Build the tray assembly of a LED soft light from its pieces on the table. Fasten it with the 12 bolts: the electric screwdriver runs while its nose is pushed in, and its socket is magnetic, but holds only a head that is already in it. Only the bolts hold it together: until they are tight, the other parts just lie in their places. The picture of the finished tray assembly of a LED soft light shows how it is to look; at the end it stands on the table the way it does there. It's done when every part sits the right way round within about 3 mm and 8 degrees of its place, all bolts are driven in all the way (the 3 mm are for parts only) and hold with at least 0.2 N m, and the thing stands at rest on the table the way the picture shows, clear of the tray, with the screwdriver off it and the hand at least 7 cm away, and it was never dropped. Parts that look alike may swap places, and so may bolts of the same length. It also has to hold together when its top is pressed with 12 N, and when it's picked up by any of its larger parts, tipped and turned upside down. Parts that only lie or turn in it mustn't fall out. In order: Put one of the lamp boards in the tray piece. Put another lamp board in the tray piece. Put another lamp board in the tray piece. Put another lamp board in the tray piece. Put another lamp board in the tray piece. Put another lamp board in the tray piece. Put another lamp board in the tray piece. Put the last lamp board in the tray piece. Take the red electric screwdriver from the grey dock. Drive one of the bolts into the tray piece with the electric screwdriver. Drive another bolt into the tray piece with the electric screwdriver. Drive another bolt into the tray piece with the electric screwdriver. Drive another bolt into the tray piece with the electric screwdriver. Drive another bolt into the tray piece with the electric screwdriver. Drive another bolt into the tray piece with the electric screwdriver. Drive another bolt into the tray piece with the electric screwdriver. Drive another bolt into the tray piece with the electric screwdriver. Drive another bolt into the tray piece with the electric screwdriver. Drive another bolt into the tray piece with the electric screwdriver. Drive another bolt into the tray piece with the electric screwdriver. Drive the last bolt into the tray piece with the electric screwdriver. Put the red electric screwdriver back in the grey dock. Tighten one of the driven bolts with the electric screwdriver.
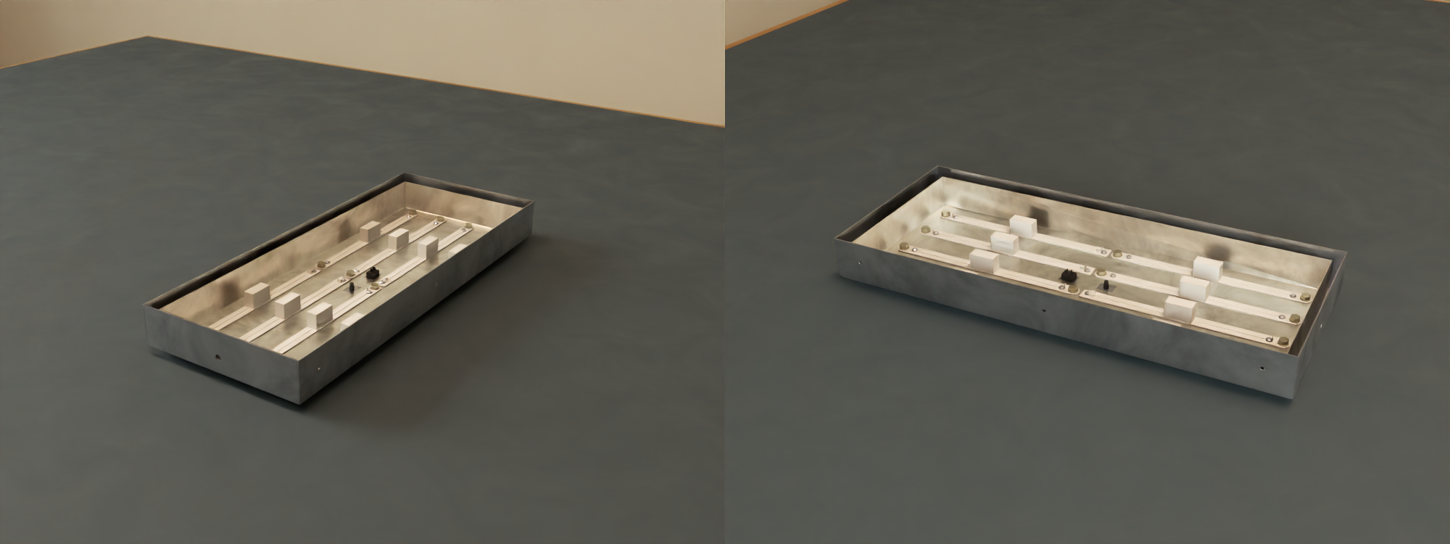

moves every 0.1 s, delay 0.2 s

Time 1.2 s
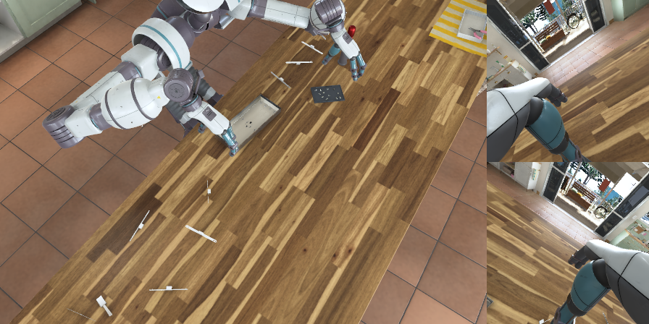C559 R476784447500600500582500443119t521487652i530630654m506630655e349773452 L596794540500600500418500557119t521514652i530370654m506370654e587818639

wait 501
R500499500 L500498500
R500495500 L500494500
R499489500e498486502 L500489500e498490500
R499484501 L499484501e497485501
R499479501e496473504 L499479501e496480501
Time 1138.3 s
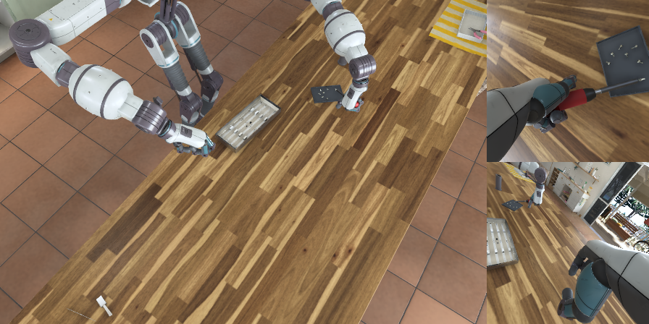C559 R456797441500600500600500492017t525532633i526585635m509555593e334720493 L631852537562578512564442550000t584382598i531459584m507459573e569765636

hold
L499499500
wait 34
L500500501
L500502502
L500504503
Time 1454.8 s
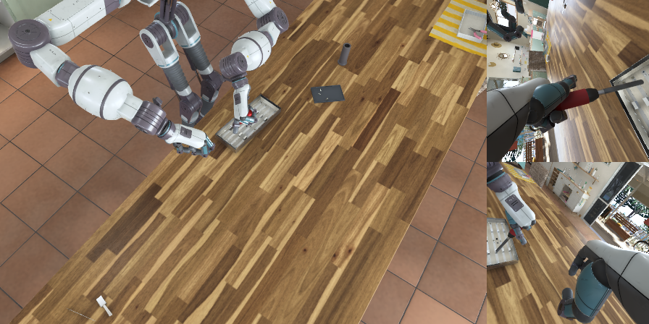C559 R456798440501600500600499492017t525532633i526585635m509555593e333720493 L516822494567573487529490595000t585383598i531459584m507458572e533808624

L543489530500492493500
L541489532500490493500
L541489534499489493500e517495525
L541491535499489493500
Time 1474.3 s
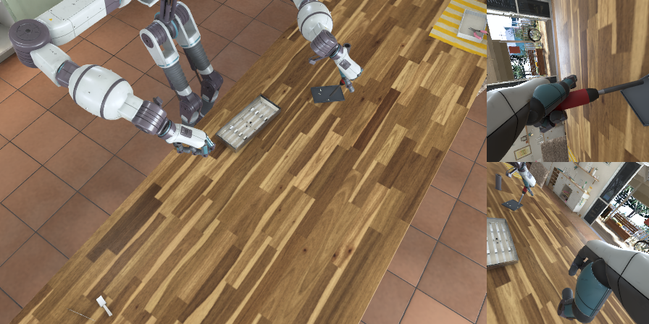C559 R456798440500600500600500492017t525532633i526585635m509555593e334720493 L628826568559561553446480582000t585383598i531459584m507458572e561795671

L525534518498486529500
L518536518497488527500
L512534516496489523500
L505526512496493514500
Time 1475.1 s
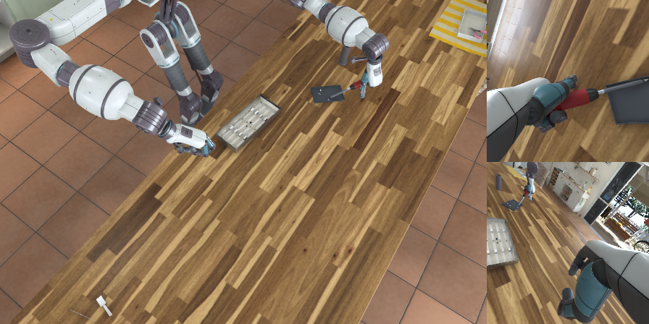C559 R457798440500600500600500492017t525532633i526585635m509555593e334720493 L641851579492580560449445566000t585383598i531459584m507458572e562789651

L500500499
hold
hold
hold
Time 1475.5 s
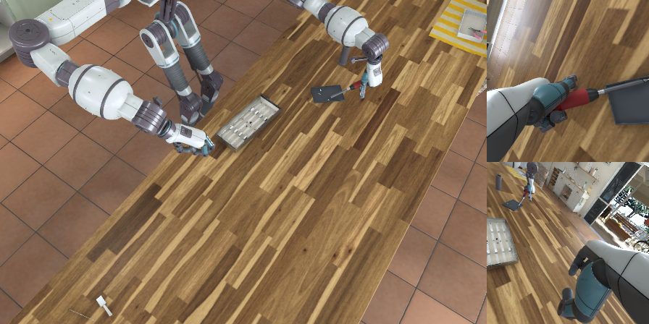C559 R456798440500600500600500492017t525532633i526585635m509555593e333720493 L641851579492580560449445566000t585383598i531459584m507458572e562789651

hold
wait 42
L499500500
L499502500
L498505500
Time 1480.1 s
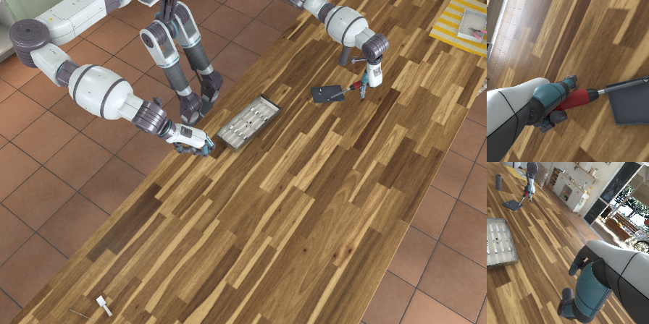C559 R456798440500600500600500492017t525532633i526585635m509555593e334720493 L641851579492580560449445566000t585383598i531459584m507458572e562789651

L497506499
L496505499
L497503500
L497501500
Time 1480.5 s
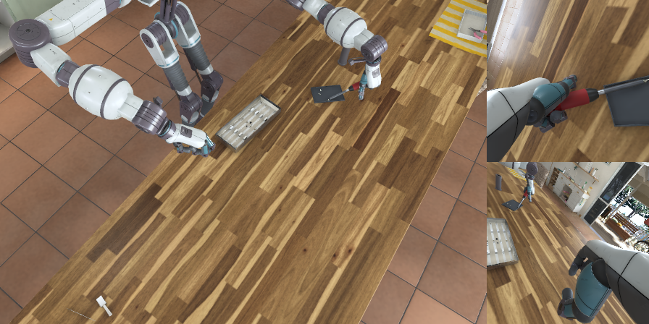C559 R456798440500600500600500492017t525532633i526585635m509555593e334720493 L640854579492580560449445566000t585383598i531459584m507458572e562790651

L496500500
L496500499
L496501500500500500500
L496501499
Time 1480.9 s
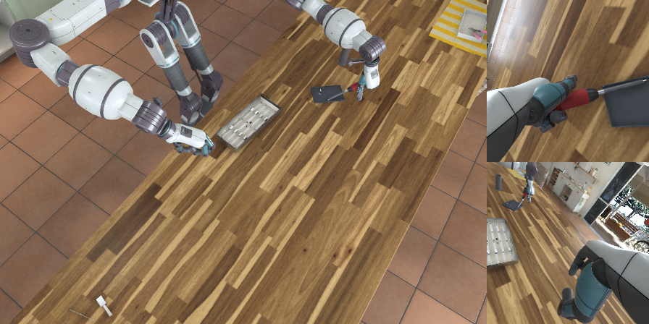C559 R456798440500600500600500492017t525532633i526585635m509555593e334720493 L638855579492580560449446566000t585383598i531459584m507458572e561791652

L496500499
L496500499
L495500500
L493500500
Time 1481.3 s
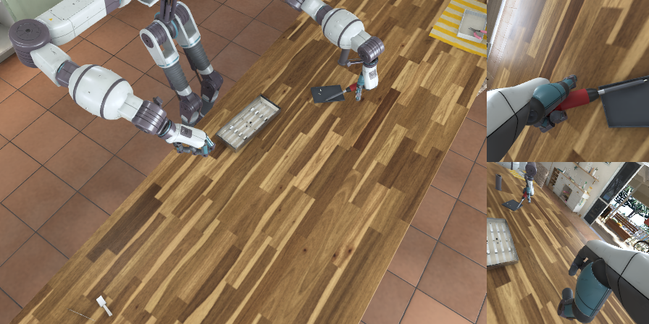C559 R456798440500600500600500492017t525532633i526585635m509555593e334720493 L637855578492580560449445566000t585383598i531459584m507458572e560792652

L492500499e500502507
L492500499
L492499499
L491500499
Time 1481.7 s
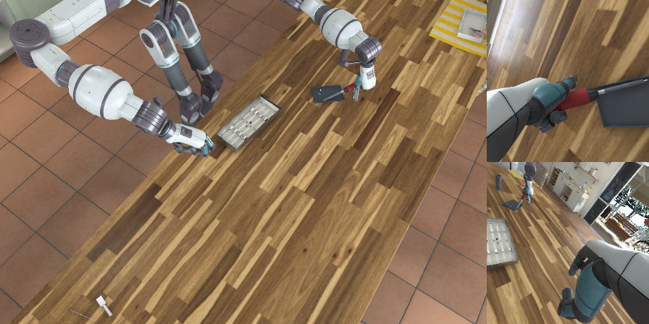C559 R456798441500600500600500492017t525532633i526585635m509555593e334720493 L634855578492580560449445566000t585383598i531459584m507458572e560793654

L491500499
L491499500
L491499500
L492500499
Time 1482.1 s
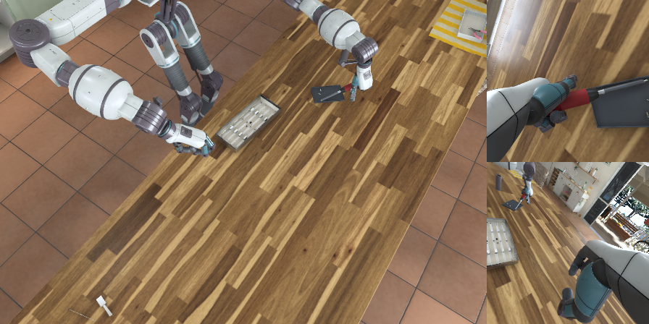C559 R456798440500600500600500492017t525532633i526585635m509555593e334720493 L630855578492580560449445566000t585383598i531459584m507458572e559794656

L492500499
L494500499
L496500500
hold
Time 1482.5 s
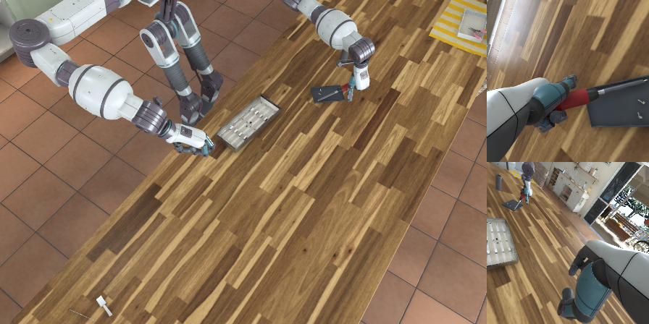C559 R456798440500600500600500492017t525532633i526585635m509555593e334720493 L627855578492580560449445566000t585383598i531459584m507458572e559796657

hold
hold
hold
hold
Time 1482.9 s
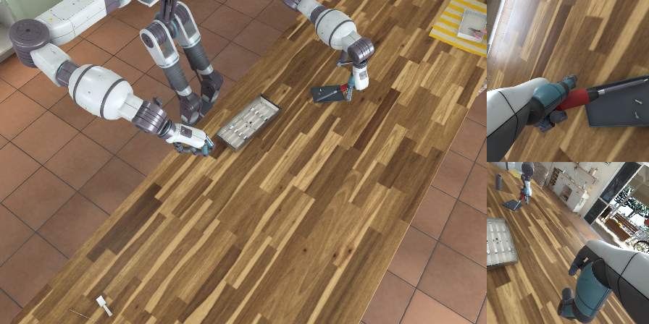C559 R456798440500600500600500492017t525532633i526585635m509555593e334720493 L626855578492580560449445566000t585383598i531459584m507458572e558797658

hold
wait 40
L499499499
L498499499
L496499499
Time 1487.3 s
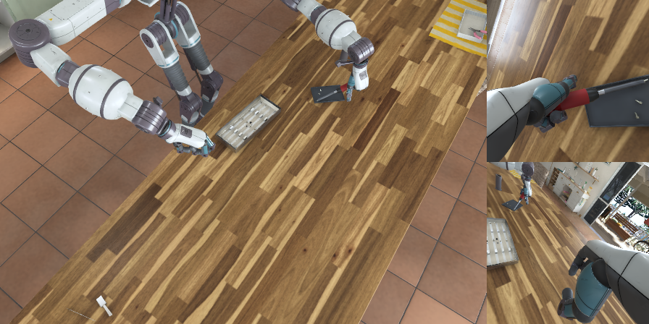C559 R456798440500600500600500492017t525532633i526585635m509555593e334720493 L626855578492580560449445566000t585383598i531459584m507458572e558796658

L496499500
L497498500
L498498500
L498499499
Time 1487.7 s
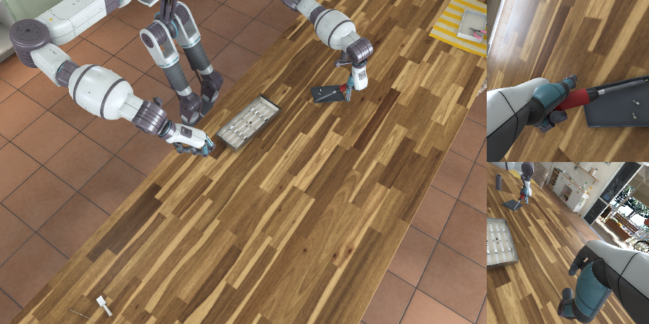C559 R456798440500600500600500492017t525532633i526585635m509555593e334720493 L625855577492580560449445566000t585383598i531459584m507458572e558797658

L498499499
L498499499
L499498500
L499498500
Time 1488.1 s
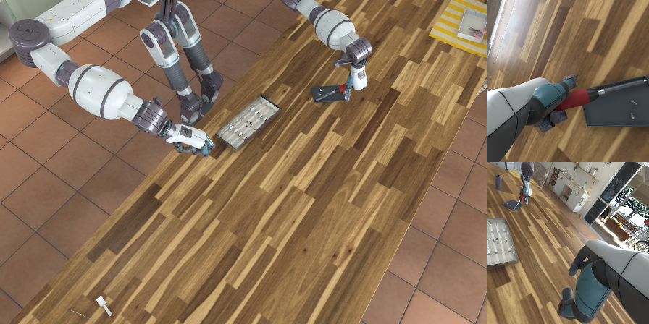C559 R456798440500600500600500492017t525532633i526585635m509555593e334720493 L624855577492580560449445566000t585383598i531459584m507458572e558797658

L499497500
L500497500
L501496500
L502494500
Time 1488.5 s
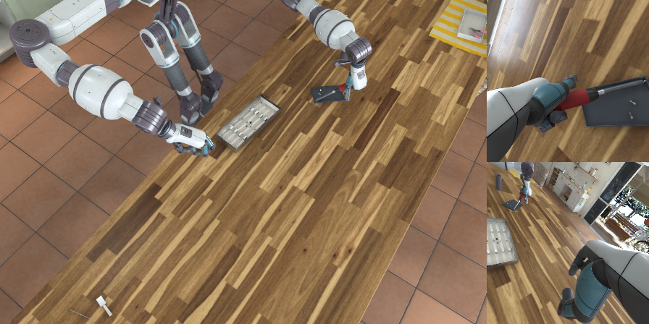C559 R457798440500600500600500492017t525532633i526585635m509555593e334720493 L624854577492580560448445566000t585383598i531459584m507458572e558797659

L504492500
L505490501
L506490502
L505492502
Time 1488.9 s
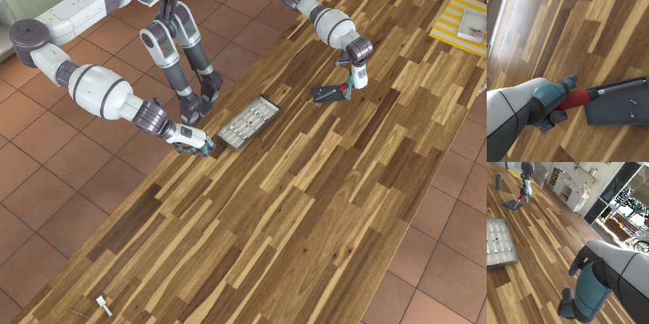C559 R456797440500600500600500492017t525532633i526585635m509555593e333720493 L625852577492580560448445566000t585383598i531459584m507458572e558797659

L503495501
L501497500
hold
hold
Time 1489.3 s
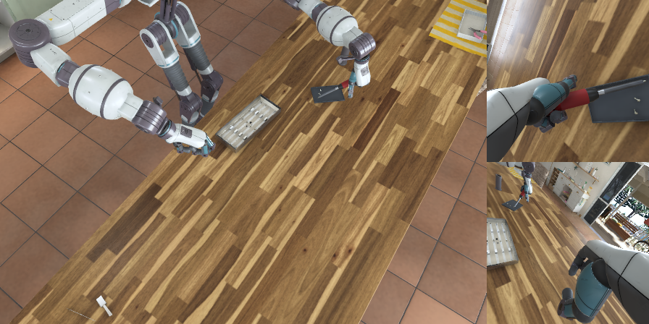C559 R456797440500600500600500492017t525532633i526585635m509555593e334720493 L627849578492580560448445566000t585383598i531459584m507458572e560795659

hold
hold
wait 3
L500499500499500500500
hold
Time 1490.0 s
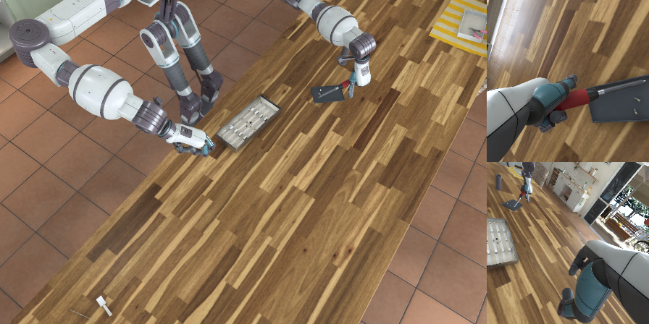C559 R456798440500600500600500492017t525532633i526585635m509555593e334720493 L627849578492580560448445566000t585383598i531459584m507458572e560795659

hold
hold
hold
hold
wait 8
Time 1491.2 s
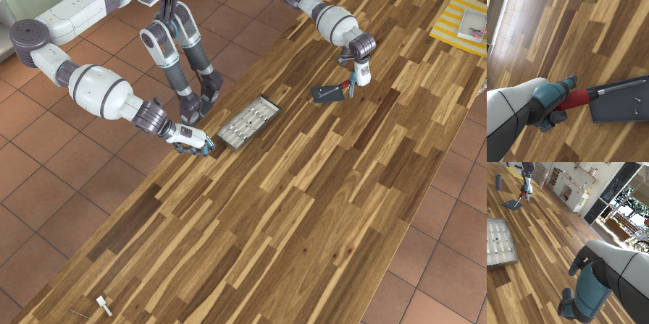C559 R456798440500600500600500492017t525532633i526585635m509555593e334720493 L627849578493580560448446566000t585383598i531459584m507458572e560795659

hold
hold
hold
hold
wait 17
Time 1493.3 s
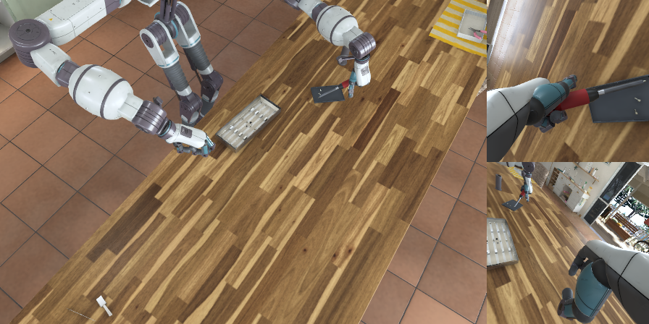C559 R456798440500600500600500492017t525532633i526585635m509555593e334720493 L627849578493580560448446566000t585383598i531459584m507458572e560795659

hold
hold
hold
hold
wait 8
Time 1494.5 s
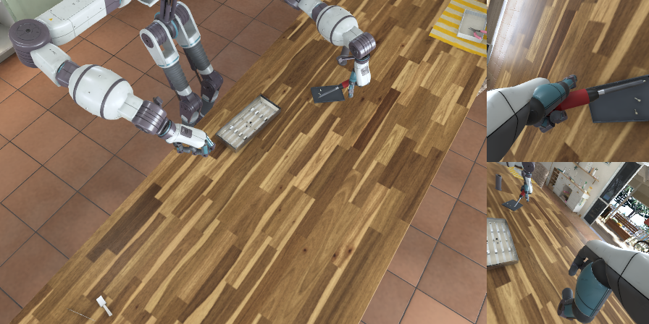C559 R456798440500600500600500492017t525532633i526585635m509555593e334720493 L627849578493580560448446566000t585383598i531459584m507458572e560795659

hold
hold
hold
hold
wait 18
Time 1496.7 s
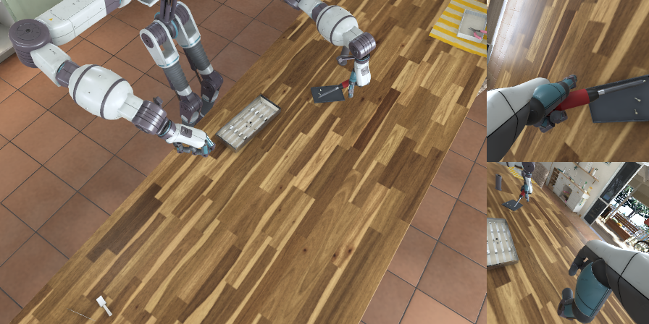C559 R456798440500600500600500492017t525532633i526585635m509555593e334720493 L627849578493580560448446566000t585383598i531459584m507458572e560795659

L499495499
L498490498
L491481492500501499500
L479473484500502498500
L468470475500505497500
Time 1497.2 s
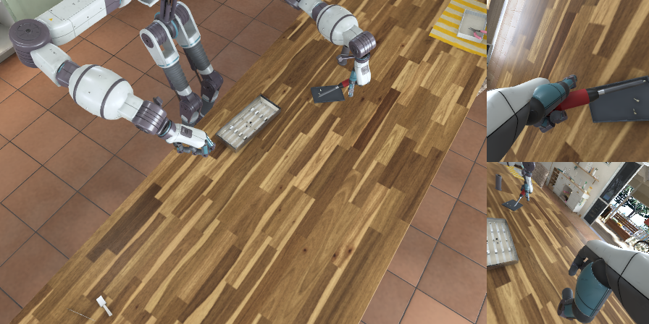C559 R457798440500600500600500492017t525532633i526585635m509555593e334720493 L626846577493580560448446566000t585383598i531459584m507458572e560795659

L461471469501507495500
L457475464501509492500
L457476462501511490500
L458477462500512490500e497498483
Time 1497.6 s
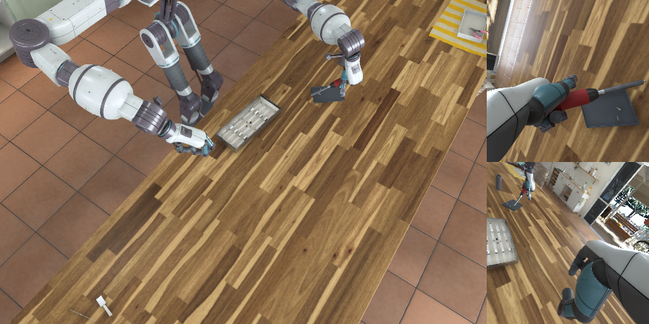C559 R456798441500600500600500492017t525532633i526585635m509555593e334720493 L613835567503580560450449570000t585383598i531459584m507458572e559795656

L458477462500513489500
L457479464499514489500
L455482465498514489500
L454483466498514489500
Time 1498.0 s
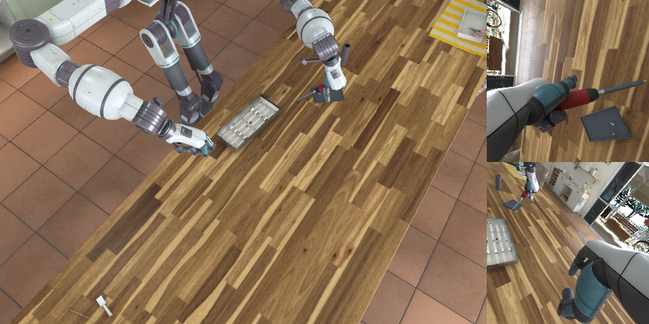C559 R457797440500600500600500492017t525532633i526585635m509555593e334720493 L597826551528577558456457578000t585383598i531459584m507458572e557795650

L453484467497514488500
L451485469496514489500
L451485471496514489500e494499486
L450485472495514489500
